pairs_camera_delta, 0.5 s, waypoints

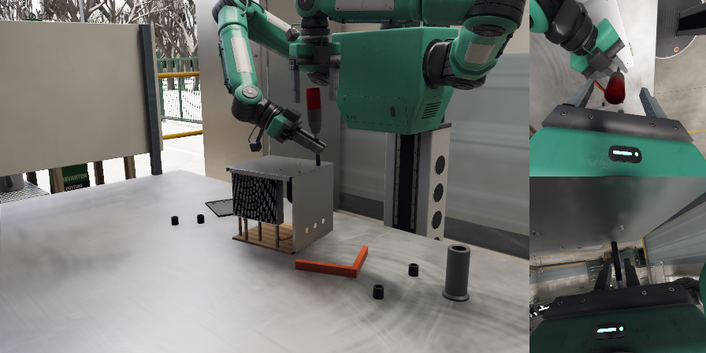R 129 -70 1142, 83 53 -16, 33 -25 91, 24. L 118 -188 1117, 3 97 25, 92 -12 36, 86. Camera 438, -3 -97 -24

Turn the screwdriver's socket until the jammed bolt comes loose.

R: position x=-1 y=+0 z=-1 rotation rx=+1.3 ry=+19.8 rz=+3.7 | L: position x=+0 y=+0 z=+1 rotation rx=-0.1 ry=+0.0 rz=+0.0
